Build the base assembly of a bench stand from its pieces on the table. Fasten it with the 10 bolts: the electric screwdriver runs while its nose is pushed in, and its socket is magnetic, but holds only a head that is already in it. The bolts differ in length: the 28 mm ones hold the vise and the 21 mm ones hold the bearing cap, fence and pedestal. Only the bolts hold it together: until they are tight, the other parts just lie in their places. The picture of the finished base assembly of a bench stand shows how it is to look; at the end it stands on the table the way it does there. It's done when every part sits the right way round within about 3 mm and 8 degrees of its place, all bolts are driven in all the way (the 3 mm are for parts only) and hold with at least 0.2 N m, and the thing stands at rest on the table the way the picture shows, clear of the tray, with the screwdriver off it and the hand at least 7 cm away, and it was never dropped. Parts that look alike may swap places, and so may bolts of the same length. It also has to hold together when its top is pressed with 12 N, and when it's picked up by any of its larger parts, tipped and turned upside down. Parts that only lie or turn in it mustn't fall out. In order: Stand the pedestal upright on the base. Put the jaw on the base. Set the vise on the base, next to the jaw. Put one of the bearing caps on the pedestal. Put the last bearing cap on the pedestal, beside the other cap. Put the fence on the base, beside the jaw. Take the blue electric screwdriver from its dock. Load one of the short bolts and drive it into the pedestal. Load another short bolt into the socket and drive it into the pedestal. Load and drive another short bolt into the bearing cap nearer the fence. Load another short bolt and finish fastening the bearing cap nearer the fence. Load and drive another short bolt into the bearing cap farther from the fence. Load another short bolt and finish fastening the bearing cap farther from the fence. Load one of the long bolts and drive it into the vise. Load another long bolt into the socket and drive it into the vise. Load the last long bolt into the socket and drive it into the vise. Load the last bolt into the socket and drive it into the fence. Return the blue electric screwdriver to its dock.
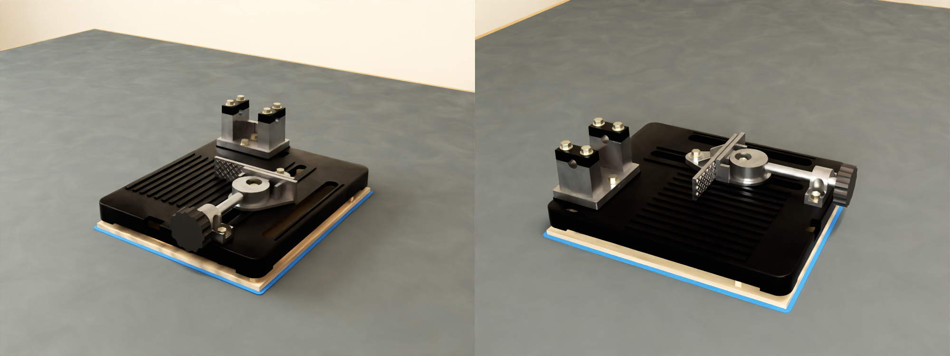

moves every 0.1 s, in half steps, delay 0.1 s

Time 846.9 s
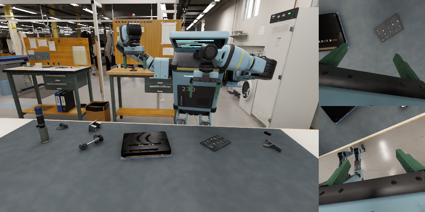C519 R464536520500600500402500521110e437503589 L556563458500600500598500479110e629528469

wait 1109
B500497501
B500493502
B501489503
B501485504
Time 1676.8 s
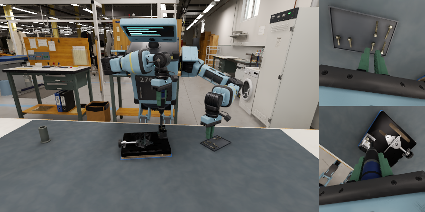C519 R504572459500600500444500417032e436528493 L570621462499600500417499445013e618562522

R500504500
R500504500
R500506500
R500506500
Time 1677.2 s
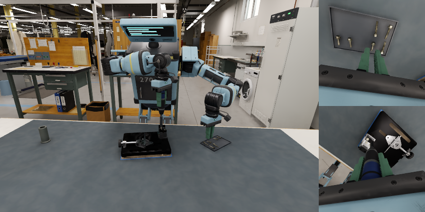C519 R504573459500600500444500417032e436529493 L570621462499600500417499445013e618562522

R500508500
R500506500
R500506500
R500504500
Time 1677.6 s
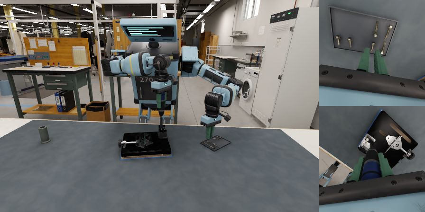C519 R504575459500600500444500417032e435530492 L570621462499600500417499445013e618562522

R500502500
R500502500
R500502500
R500502500
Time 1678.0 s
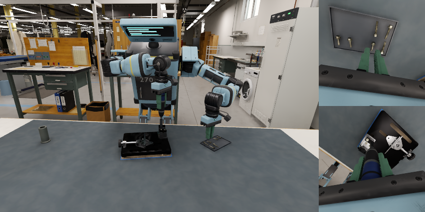C519 R504576459500600500444500417032e435531492 L570621462499600500417499445013e618562522

R500498500
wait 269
R500506500
R500514500
R500520500
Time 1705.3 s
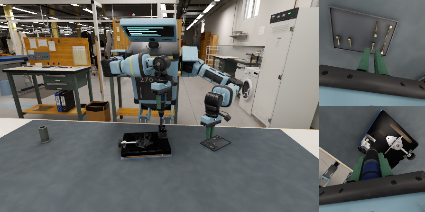C519 R504576459500600500444500417032e435531492 L570621462499600500417499445013e618562522

R500518500
hold
hold
hold
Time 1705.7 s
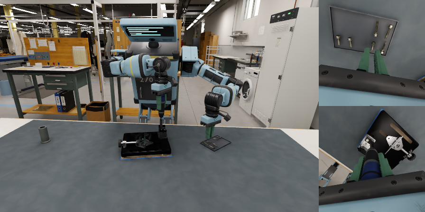C519 R504577459500600500444500417032e435531492 L570621462499600500417499445013e618562522

hold
hold
hold
Re504538501
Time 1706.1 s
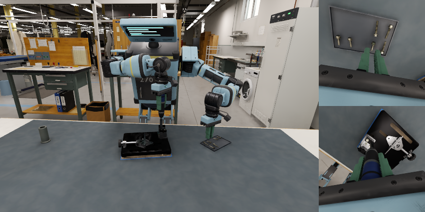C519 R504577459500600500444500417032e435531492 L570621462499600500417499445013e618562522

R500512500
hold
R499510498
hold
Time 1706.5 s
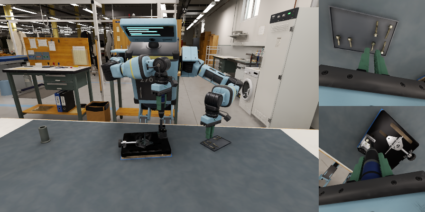C519 R504578459500600500444500417032e436535493 L570621462499600500417499445013e618562522

hold
R500510500 L499512498
L499524498500498500500
L497530499
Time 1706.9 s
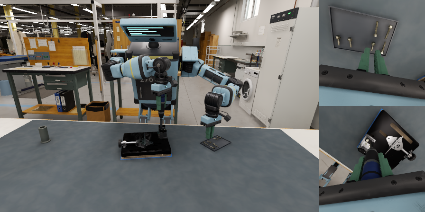C519 R504578459500600500444500417032e436535493 L570621462500600499417499445013e618563522

R500510500 L500526500
L500518500
R500510500 L499510498
L499506498
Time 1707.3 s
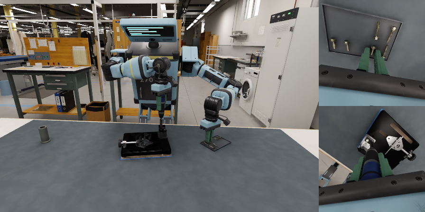C519 R504578459500600500444500417032e436536493 L570627462500600500417499444013e617565522

R500510500 L500506500500500500487
R500512500
hold
hold
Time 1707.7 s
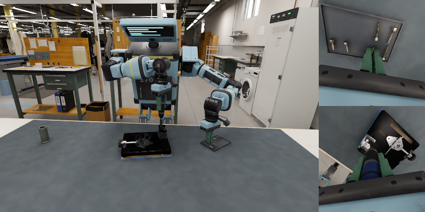C519 R504578459500600500444500417032e436536493 L570627462500600499417499444004e617565522

hold
L497492499
L497480499
R500510500 L501472497
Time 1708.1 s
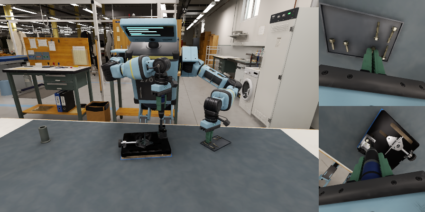C519 R504578459500600500444500417032e436536493 L570627462500600500417499444004e617565522

L502472499
L500482500
R500512500 L500492500
hold
